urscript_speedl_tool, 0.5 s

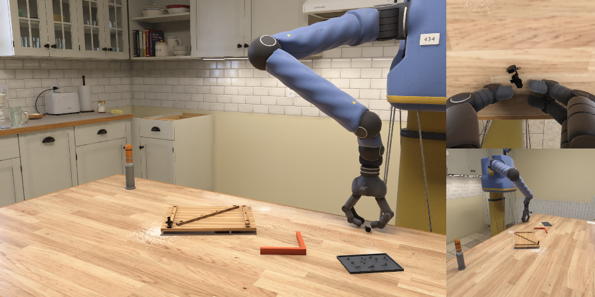R 483 514 1289, 1 100 0, -79 1 61, 25, tips 0 -24 159, 15 23 160, -15 23 160. Base. Camera 523, 0 19 98, 100 0 0

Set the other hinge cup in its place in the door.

speedl(in_tool([0.002, 0.002, 0.007, 0.00, 0.00, 0.00]), a=5)
rq_move(214)
set_thumb([0.000, 0.000, 0.000])
set_index([0.000, 0.000, 0.000])
set_middle([0.000, 0.000, 0.000])
set_base([0.000, 0.000, 0.000])
